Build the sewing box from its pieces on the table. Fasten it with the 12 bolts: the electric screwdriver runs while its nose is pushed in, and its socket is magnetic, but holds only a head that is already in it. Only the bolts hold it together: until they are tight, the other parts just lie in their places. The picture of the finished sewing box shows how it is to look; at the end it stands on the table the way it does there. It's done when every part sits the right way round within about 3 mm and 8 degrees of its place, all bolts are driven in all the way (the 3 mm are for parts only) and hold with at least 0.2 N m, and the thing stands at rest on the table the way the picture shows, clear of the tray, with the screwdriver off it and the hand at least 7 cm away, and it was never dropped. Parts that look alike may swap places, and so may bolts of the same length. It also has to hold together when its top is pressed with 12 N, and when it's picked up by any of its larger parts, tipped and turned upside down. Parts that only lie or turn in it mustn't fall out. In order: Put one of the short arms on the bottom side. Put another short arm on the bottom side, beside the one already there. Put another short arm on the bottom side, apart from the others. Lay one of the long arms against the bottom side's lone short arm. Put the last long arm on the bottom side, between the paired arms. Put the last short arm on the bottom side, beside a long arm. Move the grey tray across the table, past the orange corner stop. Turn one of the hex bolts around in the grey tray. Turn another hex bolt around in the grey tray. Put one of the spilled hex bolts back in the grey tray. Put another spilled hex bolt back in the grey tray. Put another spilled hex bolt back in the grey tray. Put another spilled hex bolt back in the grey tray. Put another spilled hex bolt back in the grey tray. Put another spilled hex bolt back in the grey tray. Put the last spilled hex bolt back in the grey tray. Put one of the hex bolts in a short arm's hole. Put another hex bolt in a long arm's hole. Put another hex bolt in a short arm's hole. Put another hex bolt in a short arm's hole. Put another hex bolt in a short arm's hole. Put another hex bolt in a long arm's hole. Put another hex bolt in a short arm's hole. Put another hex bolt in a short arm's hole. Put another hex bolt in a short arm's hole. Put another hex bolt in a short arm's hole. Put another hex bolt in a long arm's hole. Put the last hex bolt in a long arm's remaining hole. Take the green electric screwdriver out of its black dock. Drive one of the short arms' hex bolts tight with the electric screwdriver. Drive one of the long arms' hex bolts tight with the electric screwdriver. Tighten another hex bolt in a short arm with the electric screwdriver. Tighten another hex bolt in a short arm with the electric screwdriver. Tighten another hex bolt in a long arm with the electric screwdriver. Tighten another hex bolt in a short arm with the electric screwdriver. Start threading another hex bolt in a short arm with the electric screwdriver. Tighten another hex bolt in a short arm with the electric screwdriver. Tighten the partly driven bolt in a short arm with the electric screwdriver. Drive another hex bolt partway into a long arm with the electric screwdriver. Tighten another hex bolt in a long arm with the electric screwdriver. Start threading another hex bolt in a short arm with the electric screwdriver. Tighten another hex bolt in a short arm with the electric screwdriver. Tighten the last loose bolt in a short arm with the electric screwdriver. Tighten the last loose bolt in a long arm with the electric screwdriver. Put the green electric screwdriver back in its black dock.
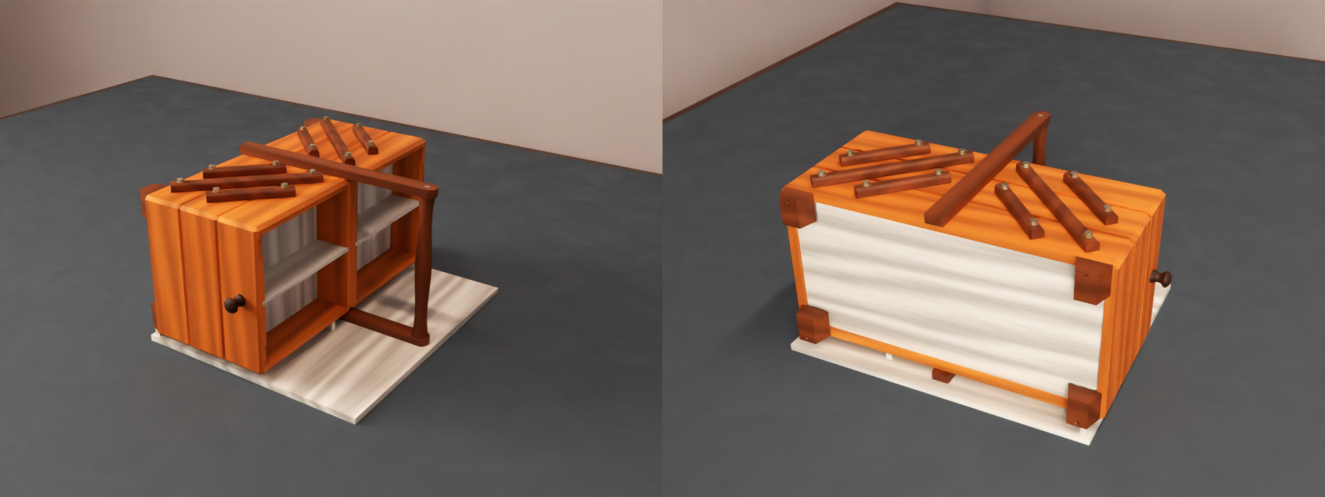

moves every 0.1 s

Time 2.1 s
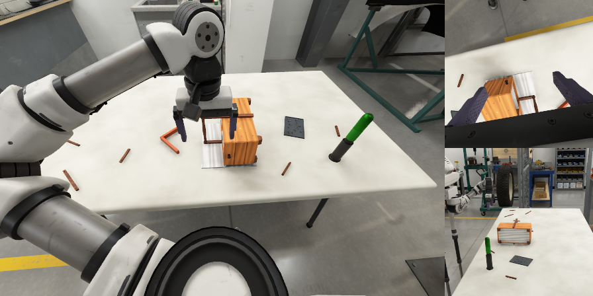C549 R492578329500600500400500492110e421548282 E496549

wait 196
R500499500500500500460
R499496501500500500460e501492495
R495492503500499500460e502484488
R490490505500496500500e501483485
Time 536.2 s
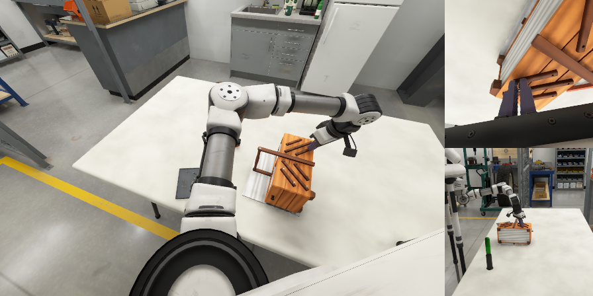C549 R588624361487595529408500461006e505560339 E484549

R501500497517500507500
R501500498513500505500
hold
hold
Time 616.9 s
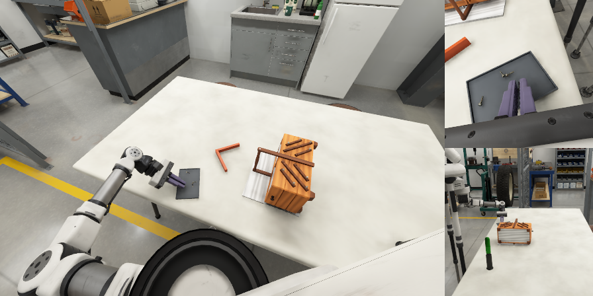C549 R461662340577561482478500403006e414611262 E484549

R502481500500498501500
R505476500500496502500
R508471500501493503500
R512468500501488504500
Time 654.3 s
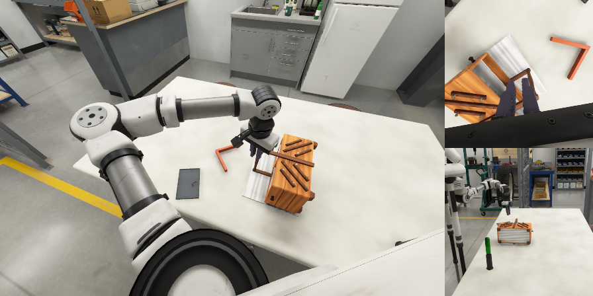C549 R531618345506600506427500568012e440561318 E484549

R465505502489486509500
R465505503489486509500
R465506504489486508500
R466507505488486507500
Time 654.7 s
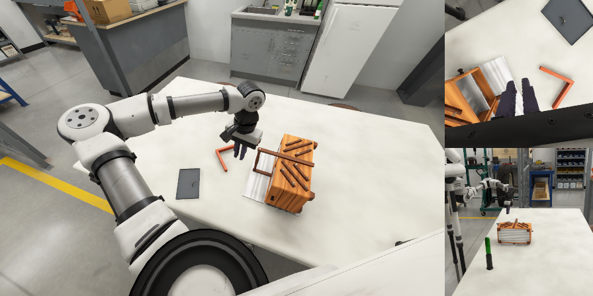C549 R515621347494599489413500550012e437559315 E484549

R466508505487487507500
R467509504487487507500
R466510504488486506500
R466510504488486505500
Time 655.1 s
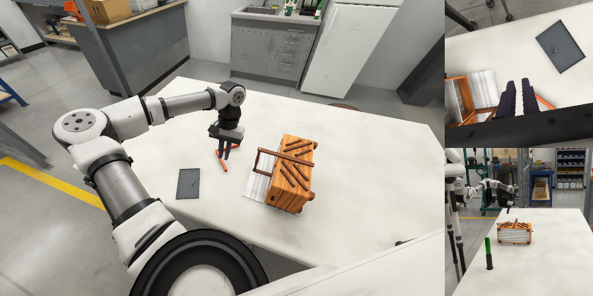C549 R503624348490595471406500534012e434561314 E484549

R466511503487486504500e495503496
R467513503486487503500e498495497
R467514503486487503500
R468516503487487502500
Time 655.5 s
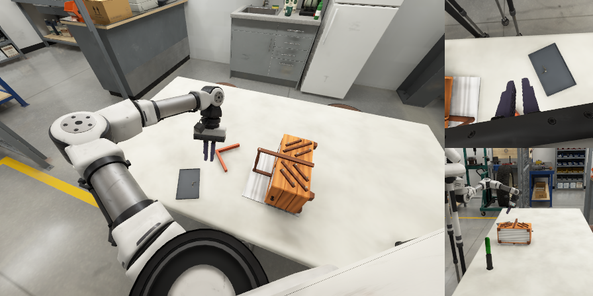C549 R487630350494586449401500513012e433562312 E484549

R469519504487486502500e499511501
R470521505486486501500e503505504
R473522505486486500500
R475524505487487499500
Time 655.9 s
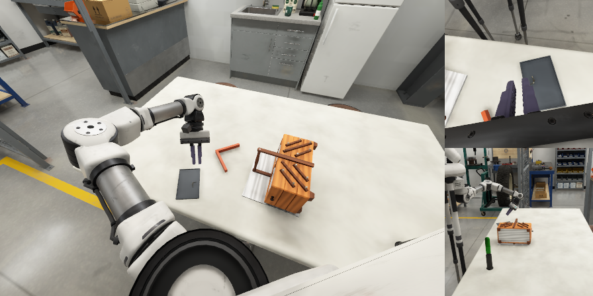C549 R475639351506574433400500492012e433566313 E484549

R477528504488488499500
R480529504489488499500
R486528503491491499500
R491526502494494499500
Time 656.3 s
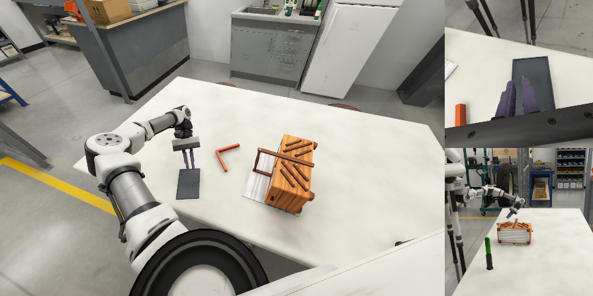C549 R468650353518563424403500477012e435579316 E484549

R495522502497497500500
R496518502498498500500
R498512501
R500508500
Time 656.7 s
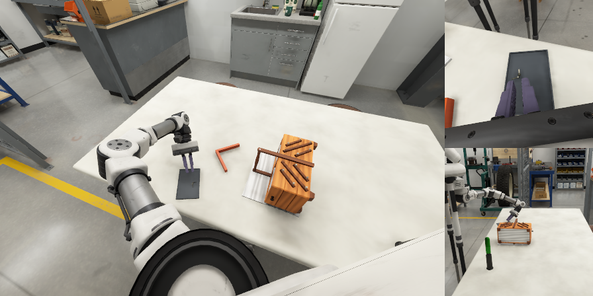C549 R466657353520561423403500475012e437585317 E484549

hold
hold
R500500500
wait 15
R500500500500501500500
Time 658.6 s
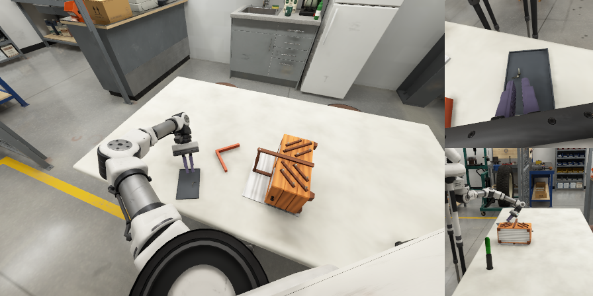C549 R467658353520561423403500475012e437586317 E484549

R500501500500502500500
R501501501500503500500
R501500501500504500500
hold
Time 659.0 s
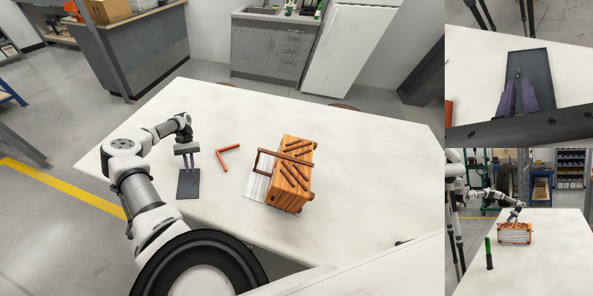C549 R467658354516561423402500480012e438586318 E484549

R500500500500502500500
hold
hold
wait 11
R500501499
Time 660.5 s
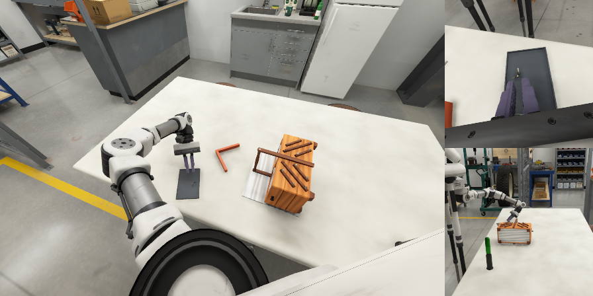C549 R467658354515561422402500481012e439586319 E484549

R501502497
R502503493e496496497
R502505489
R502507485500499500500
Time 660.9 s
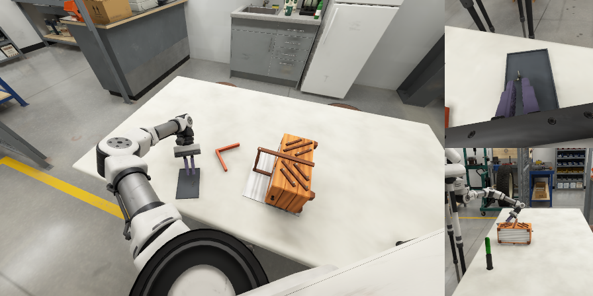C549 R468659350515561422402500480012e437584317 E484549

R503507483
R503507483500499500500
R502506486
R502505490
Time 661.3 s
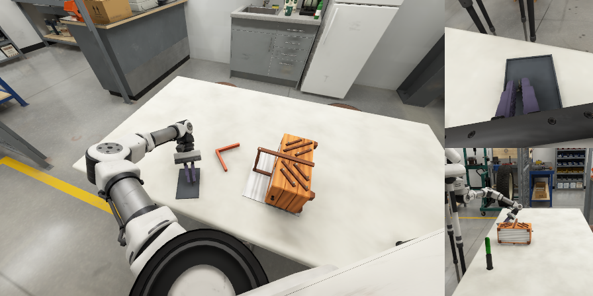C549 R469661344516561423402500479012e433584313 E484549

R502505494
R501506496
R501506497
hold
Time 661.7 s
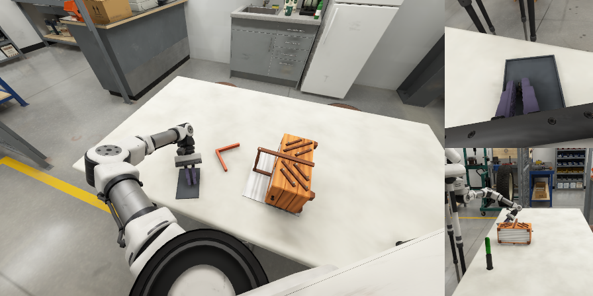C549 R469664342516561423402500479012e432585312 E484549

R500502500
R500501500500500500495
hold
hold
hold
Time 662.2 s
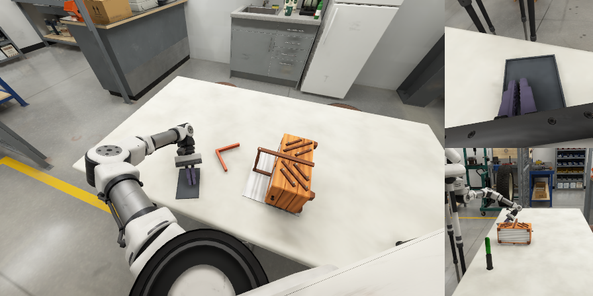C549 R469664342516561422402500479006e432586313 E484549

R500501500500500500497
hold
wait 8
R500499500
R500497500
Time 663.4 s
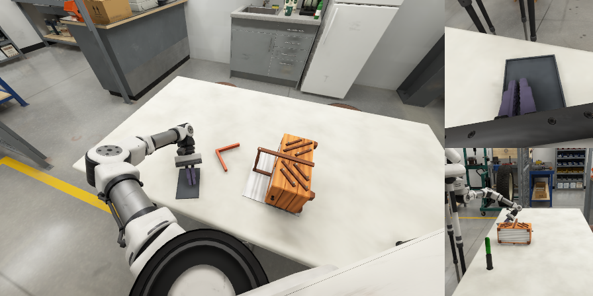C549 R469664342516561422402500479006e432586313 E484549

R500492500
R500486500501500500500
R501480500501501500500
R502475500502503500500
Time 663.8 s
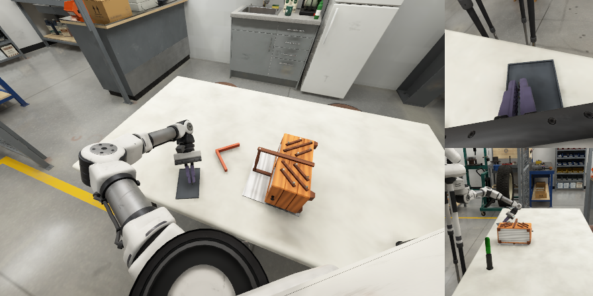C549 R469660342516562423402500479006e431582311 E484549

R506471500504506501500
R511467500507510501500e500470500
R517465500509514501500
R522465500510516500500
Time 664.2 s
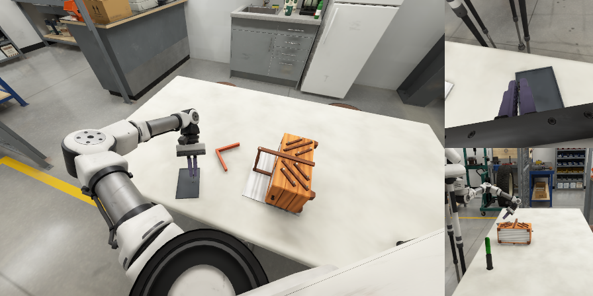C549 R474645342505569428400500493006e430570311 E484549

R525467501510516500500
R527470501510516499500
R530473501510516499500
R533475501510516498500
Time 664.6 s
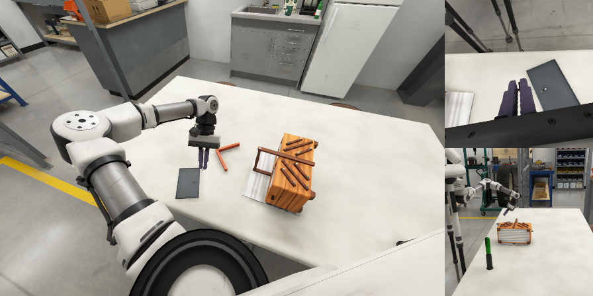C549 R485632342490579439401500517006e434560313 E484549

R535477501510516497500e514479508
R536479501510516496500
R536481501510516496500
R536483501510516496500
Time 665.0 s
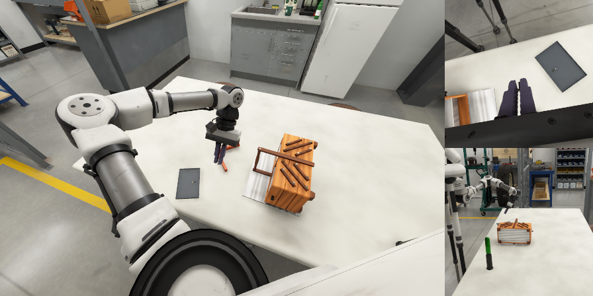C549 R499624343481587455408500539006e440553316 E484549

R537484502509516495500
R538485502509516494500
R539487502509516494500
R539490501509516493500
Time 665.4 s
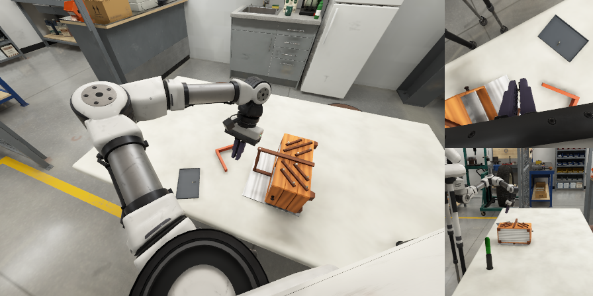C549 R513618344479593470418500557006e447550321 E484549

R540492500508516492500e518495511
R540493501507516492500
R540494501507516492500
R541496501507516492500
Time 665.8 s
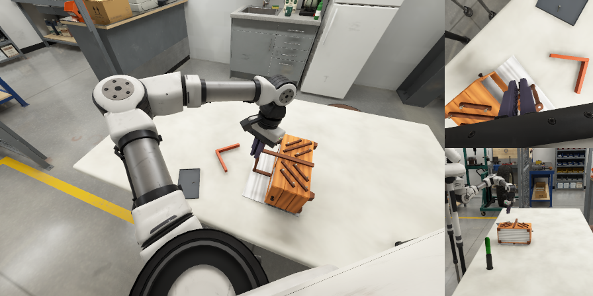C549 R532615344485598487435500576006e454550325 E484549

R541498502507516491500
R540501502506516490500
R538503501505514491500
R535505501503511493500
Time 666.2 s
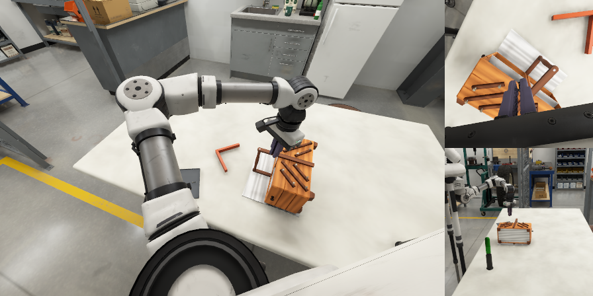C549 R548615345496600498454500589006e462553330 E484549

R530507501502508496500
R522510501501504498500
R514511500501502498500
R507509500
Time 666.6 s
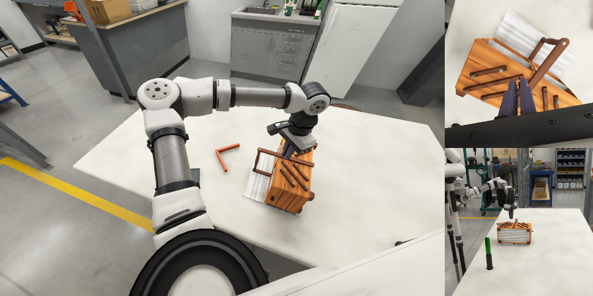C549 R558619345500600500461500592006e468556333 E484549

R502505501
hold
R500501500
hold
hold
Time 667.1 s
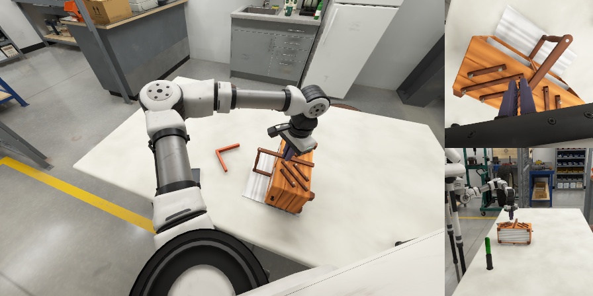C549 R559620345500600500461500592006e469557334 E484549

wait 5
R500502500
R499506500
R499508500
R499509500
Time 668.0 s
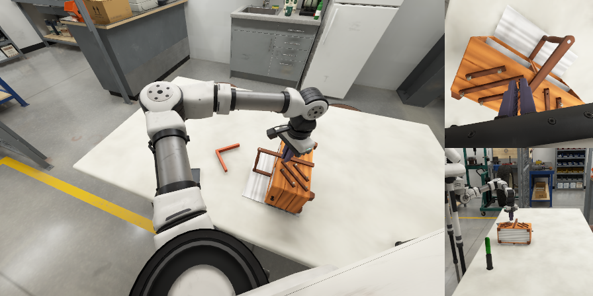C549 R558622345500600500461500592006e469558334 E484549

R499508500
R499506500
R500504501
R500503501
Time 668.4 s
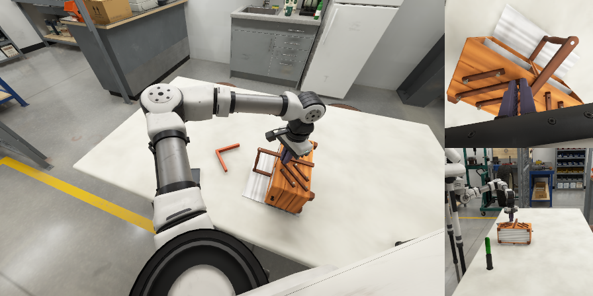C549 R558625345501600500461500592006e468559334 E484549

R500503500502500496500
R499502500504500490500
R500501500506500485500
R500501500507500484500
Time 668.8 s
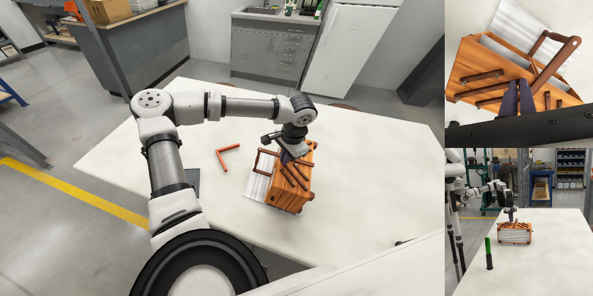C549 R558625346513599505461500592006e461562332 E484549

R500501500507500484500
R499501499507500484500
R499501499506500484500
R499502499506500484500
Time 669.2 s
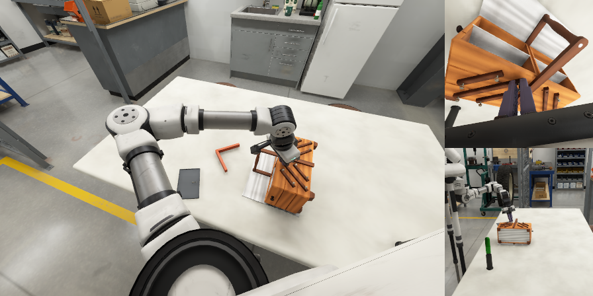C549 R558626345532594514461499592006e448569326 E484549

R499502499505500487500
hold
hold
hold
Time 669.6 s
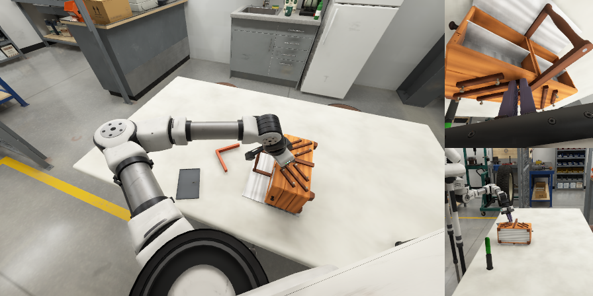C549 R558626345545587519461500592006e442574322 E484549

hold
hold
hold
R502501500
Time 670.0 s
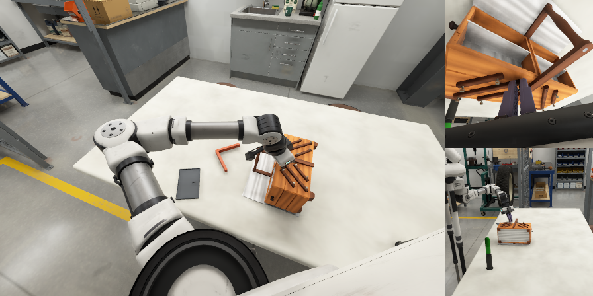C549 R558626345545587519461500592006e442574322 E484549

R502502500
R501504500
R500504501
R500503502
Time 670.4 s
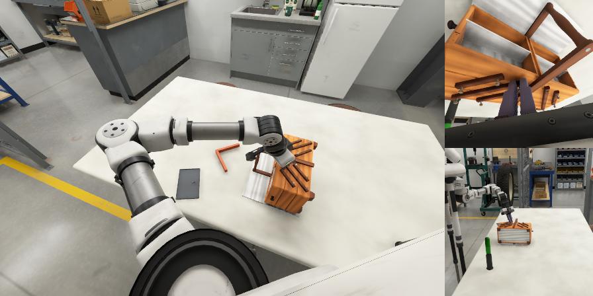C549 R558627345545587519461500592006e442575322 E484549

R499503502
hold
R498503500
R499502499
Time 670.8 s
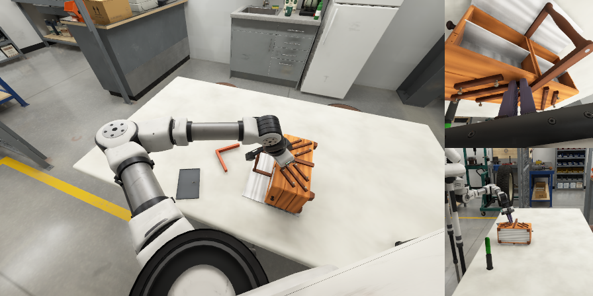C549 R558627345545587519461500592006e442575322 E484549

hold
R501502499
hold
hold
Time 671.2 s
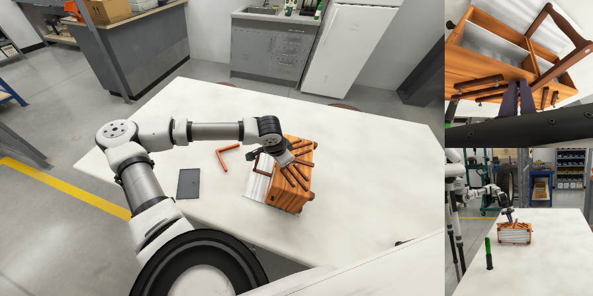C549 R558627345545587519461500592006e442575322 E484549

R501502500
R500502500
R499502500
hold
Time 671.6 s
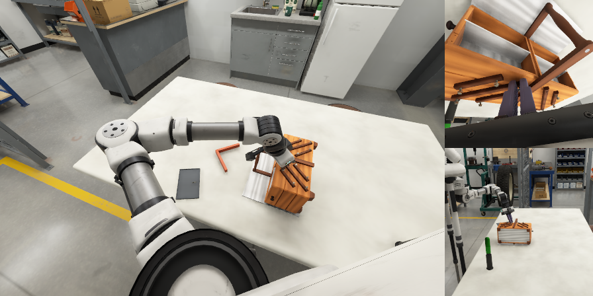C549 R558627345545587519461500592006e442575322 E484549

R499502500
hold
hold
hold
